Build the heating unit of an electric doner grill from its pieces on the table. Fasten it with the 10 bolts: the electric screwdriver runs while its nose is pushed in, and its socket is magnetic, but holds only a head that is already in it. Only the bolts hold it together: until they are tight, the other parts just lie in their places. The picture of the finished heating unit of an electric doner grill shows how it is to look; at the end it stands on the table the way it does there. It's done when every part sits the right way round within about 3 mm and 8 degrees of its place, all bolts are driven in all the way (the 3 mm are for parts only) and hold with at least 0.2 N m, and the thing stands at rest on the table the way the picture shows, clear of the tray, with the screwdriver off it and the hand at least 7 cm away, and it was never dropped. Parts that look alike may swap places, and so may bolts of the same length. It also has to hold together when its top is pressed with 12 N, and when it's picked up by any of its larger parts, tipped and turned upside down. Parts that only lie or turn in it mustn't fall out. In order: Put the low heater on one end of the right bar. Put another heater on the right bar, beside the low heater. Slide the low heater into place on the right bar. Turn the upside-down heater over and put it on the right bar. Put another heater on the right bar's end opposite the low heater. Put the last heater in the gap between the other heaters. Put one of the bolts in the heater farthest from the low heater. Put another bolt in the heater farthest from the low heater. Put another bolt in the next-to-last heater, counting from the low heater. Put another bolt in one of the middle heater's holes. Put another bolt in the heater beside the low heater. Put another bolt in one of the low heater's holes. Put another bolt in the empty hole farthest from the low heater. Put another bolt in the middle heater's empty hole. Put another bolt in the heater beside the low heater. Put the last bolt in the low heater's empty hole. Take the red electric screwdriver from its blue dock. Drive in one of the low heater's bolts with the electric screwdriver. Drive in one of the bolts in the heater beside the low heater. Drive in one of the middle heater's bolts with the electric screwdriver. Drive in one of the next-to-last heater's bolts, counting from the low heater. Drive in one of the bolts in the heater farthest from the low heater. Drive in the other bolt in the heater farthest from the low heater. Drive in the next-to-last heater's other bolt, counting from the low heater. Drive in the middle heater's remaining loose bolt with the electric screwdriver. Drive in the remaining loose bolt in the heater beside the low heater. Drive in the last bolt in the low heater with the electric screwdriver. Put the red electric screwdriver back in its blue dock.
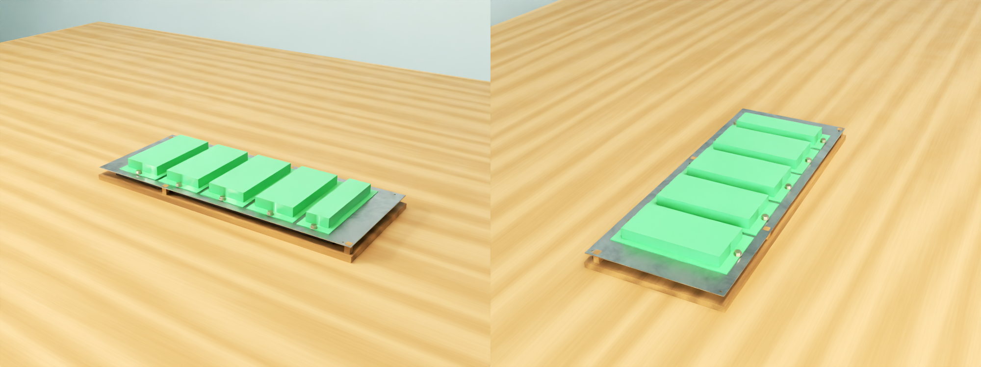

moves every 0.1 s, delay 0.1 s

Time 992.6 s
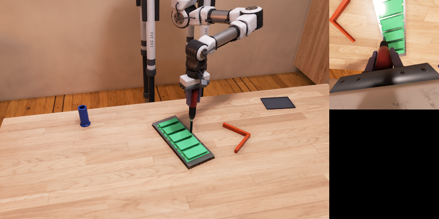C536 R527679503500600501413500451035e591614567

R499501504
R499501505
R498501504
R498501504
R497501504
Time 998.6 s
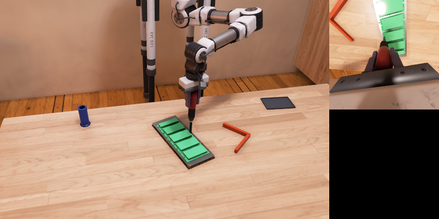C536 R527681503500600501413500450035e591615566

hold
hold
hold
hold
hold
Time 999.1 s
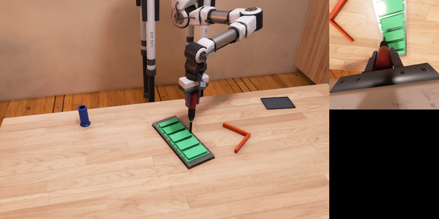C536 R527681503500600501413500451035e591615566

hold
hold
hold
hold
hold
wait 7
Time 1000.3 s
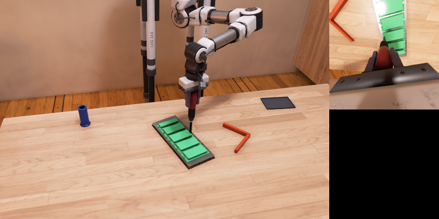C536 R527681503500600501413500451035e591615566

hold
hold
hold
hold
hold
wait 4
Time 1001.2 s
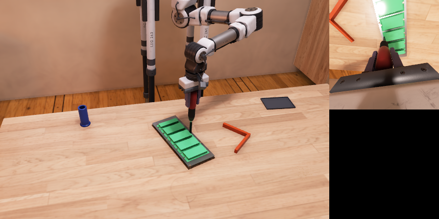C536 R527681503500600501413500451035e591615566

hold
hold
hold
hold
hold
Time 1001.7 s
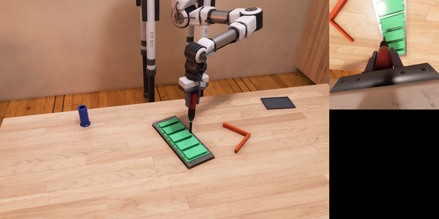C536 R527681503500600501413500451035e591615566

hold
R500503500
R500498500
R500491501
R499485502
R496480505
R490484516
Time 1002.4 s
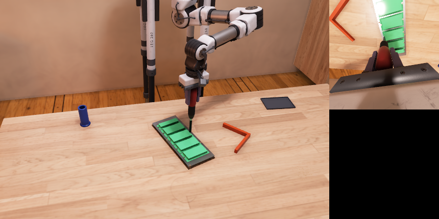C536 R526676504499600501413500451035e591612567

R484491526
R485496527
R489497520
R495498510
hold
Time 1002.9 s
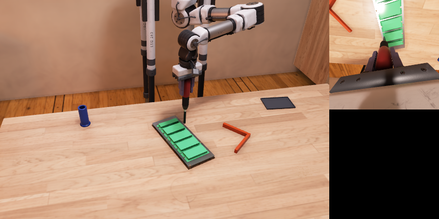C536 R520674514500600501413500451035e592610569

hold
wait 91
R500500501
R500502502
R501505503
R500507502
